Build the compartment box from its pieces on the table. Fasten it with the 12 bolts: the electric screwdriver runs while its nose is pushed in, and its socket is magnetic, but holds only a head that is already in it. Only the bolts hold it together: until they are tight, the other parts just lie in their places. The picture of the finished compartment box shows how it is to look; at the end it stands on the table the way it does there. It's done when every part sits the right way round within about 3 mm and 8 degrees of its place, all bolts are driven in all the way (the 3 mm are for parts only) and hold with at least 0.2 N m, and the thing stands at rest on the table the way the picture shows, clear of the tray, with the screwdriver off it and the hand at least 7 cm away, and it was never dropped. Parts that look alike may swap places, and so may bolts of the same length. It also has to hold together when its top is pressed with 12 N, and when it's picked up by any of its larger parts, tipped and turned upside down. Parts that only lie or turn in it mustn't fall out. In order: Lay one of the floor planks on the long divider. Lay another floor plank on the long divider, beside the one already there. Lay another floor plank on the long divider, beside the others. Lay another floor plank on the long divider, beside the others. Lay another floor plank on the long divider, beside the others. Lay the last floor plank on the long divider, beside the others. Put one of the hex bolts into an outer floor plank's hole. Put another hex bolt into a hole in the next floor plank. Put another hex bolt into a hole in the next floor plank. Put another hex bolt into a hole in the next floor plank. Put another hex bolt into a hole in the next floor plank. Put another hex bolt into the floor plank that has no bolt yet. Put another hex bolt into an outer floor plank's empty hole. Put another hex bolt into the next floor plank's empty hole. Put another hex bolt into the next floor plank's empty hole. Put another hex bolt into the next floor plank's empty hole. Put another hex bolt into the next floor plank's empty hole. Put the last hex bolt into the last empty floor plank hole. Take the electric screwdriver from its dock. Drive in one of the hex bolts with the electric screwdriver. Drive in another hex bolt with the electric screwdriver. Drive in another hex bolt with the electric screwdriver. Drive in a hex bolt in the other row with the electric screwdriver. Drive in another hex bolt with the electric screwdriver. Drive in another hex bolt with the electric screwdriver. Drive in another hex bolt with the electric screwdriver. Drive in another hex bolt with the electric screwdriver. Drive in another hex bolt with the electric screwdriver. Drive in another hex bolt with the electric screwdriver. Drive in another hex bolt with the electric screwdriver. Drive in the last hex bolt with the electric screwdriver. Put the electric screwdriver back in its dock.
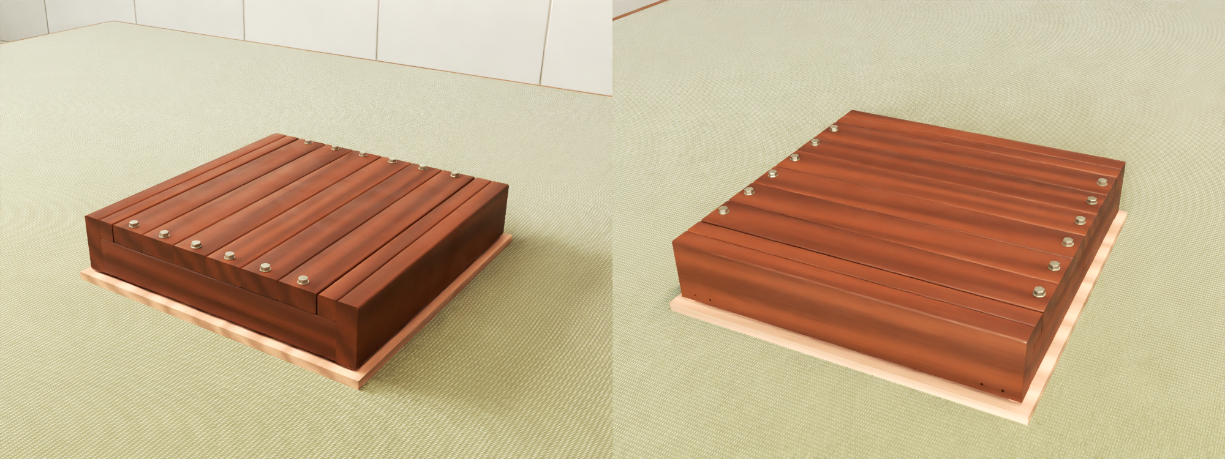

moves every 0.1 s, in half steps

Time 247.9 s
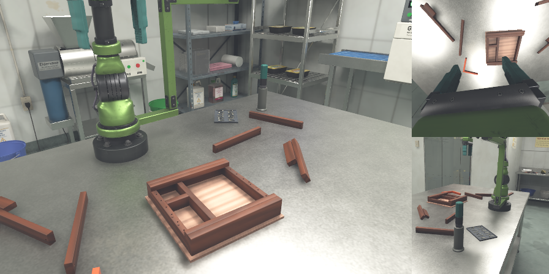C524 R460517386500600500578500562094e433477457

hold
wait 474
R496504499500504500500
R487514499500514500500
R474528496500528500463
R462544495500546500500
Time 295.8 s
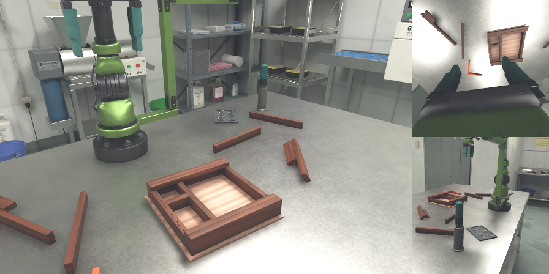C524 R456521385500600500587500550094e432477458

R447560494500560500460
R439570492500570500460
R432574491500578500460
R432576491500580500470
R432576491500580500500
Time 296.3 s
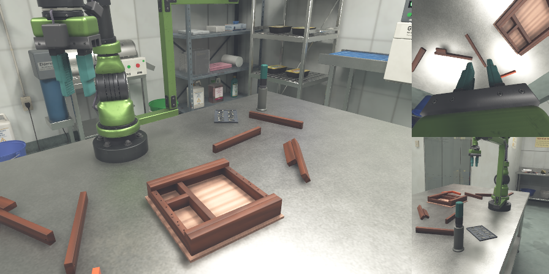C524 R439540383500600501599500485030e430477460

R432576491500580500500
R432576491500580500500
R432576489500580500500
R432576489499580502500
R432578489499580502500
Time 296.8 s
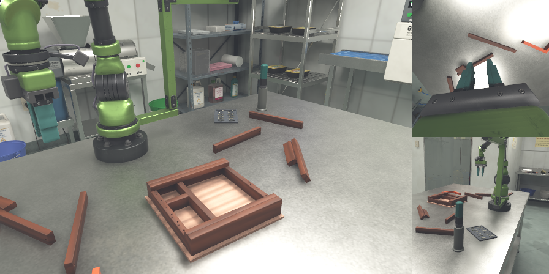C524 R421561380500600500563500422030e430478454

R432578489500578500500
R430576490500578500500
R430576492500580500500
R432578491498580500500
R436574490499576502500
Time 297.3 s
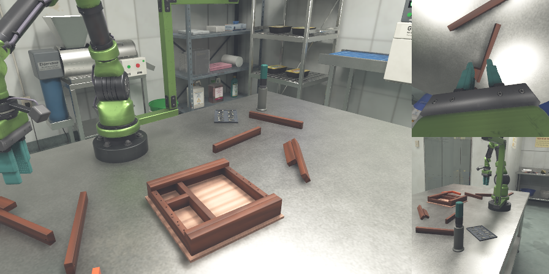C524 R403582378500600500494500400030e429481439

R443566493500568502500
R454554494500556500500
R466538496498540500500
R479522497498524500500
R491508498
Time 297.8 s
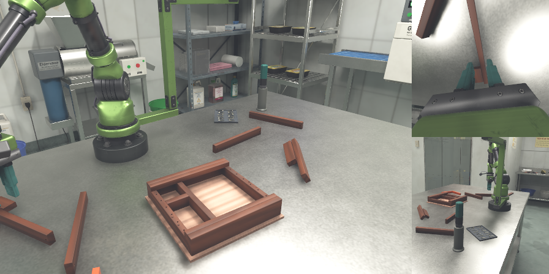C524 R393593377500600500456500410030e427487427

hold
hold
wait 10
R500502500
R500510500
R500522500500500500494
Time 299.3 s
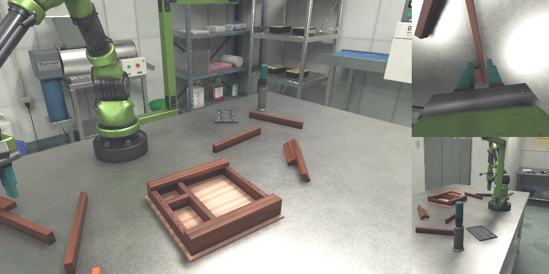C524 R393594377500600500457500410030e427487427

R500532498
R500538498
R500538500
R500532500
R498520500
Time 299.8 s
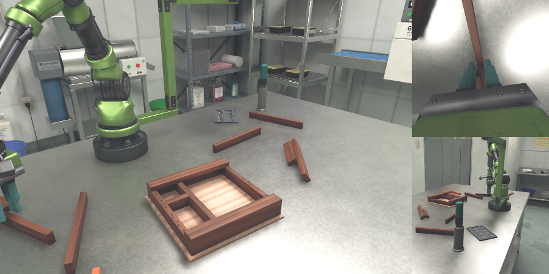C524 R393603376500600500457500410024e426491421

R498510500
R500504500
hold
hold
R500500500500500500476
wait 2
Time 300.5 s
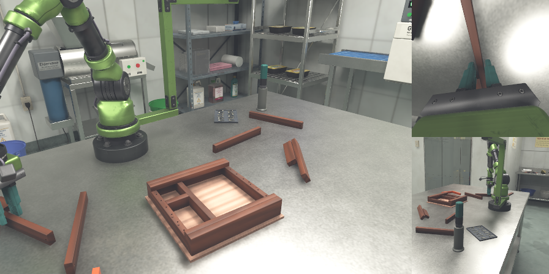C524 R393604376500600500457500410024e425491420

hold
hold
hold
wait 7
R500494500
R500486500
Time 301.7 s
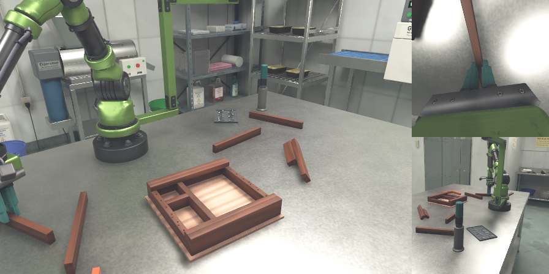C524 R393603376500600500457500410013e425491420

R503476497498498500500
R507466496496494501500
R517458494492484502500
R531458491484470504500
R544464486477458505500
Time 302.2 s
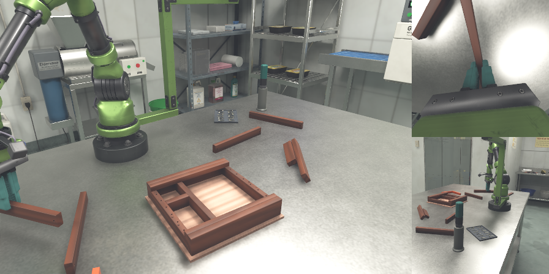C524 R398594375499600491472491404013e427486429

R557472481472448504500
R565476479470442503500
R569478480467440499500
R572482481466440496500
R572484483468440493500
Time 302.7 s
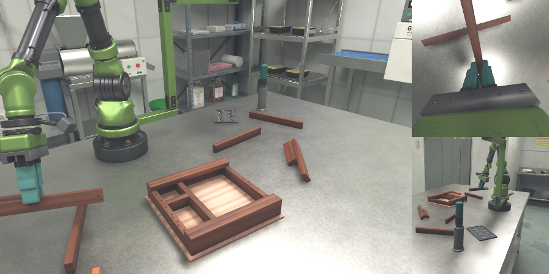C524 R416588369511593464523463410013e426480442

R573484487469440489500
R573484489472442486500
R573486489473442482500e493504487
R576486491473440480500
R578486492474438477500e496514458
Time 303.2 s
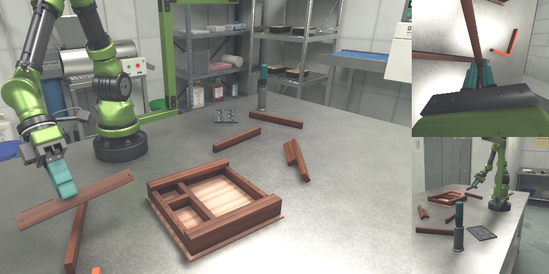C524 R436584367546578457555437445013e423481442

R577488494478438474500
R578490498481438472500
R576492501484440469500e483532434
R577492505488440468500e493540426
R576494507492440467500
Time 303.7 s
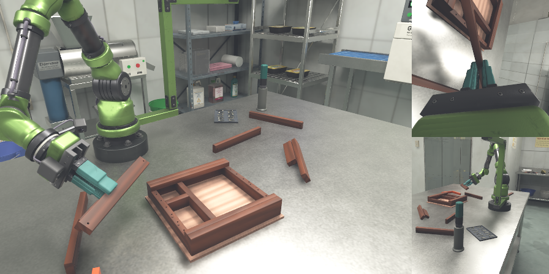C524 R456582367582555485553416488013e420488425

R574496509496440466500
R570498510499442467500
R568502511502442467500
R564504512507442468500
R556506512508448471500
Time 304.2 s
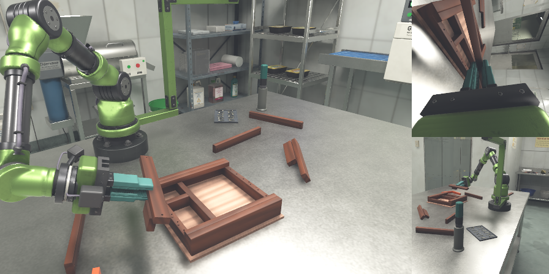C524 R474582370590528534526404508013e417507405

R545510510507458478500
R530512507505472485500
R517510504502484491500
R508508500501494496500
hold
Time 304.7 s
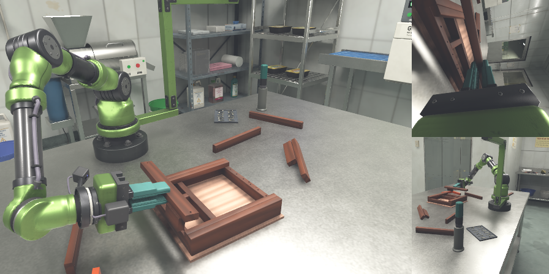C524 R480585371584517551515401509013e418521396

hold
hold
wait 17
R500504500
R498508500
R498518499
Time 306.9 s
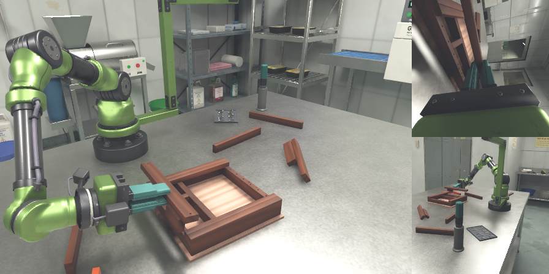C524 R480586371584517551515401509013e418521396

R498526499
R500530500
R500528502499500502500
R502522501
R502516501
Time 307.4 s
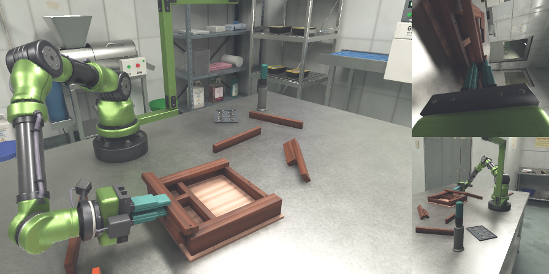C524 R480592371584518551516402509013e418525394

R502510500
R502506500500500500514
R500502500500500500504
R500500502
hold
